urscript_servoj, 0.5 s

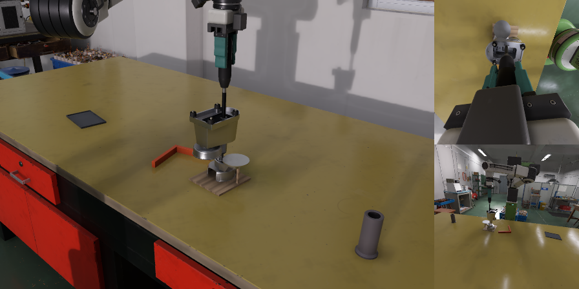R joints -29 99 80 119 -103 -94 -16, 632 -181 1102, 0 0 -100, -97 -25 0, 33. Torso joints 429. Base. Camera -114 -842 1346, 67 61 -43, 68 -73 2
servoj([-0.5087, 1.7333, 1.3987, 2.0795, -1.7969, -1.6388, -0.2719])
rq_move(167)
set_torso([0.429])
set_base([0.000, 0.000, 0.0000])

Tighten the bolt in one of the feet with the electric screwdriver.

servoj([-0.5097, 1.7322, 1.3985, 2.0805, -1.7960, -1.6374, -0.2718])
rq_move(255)
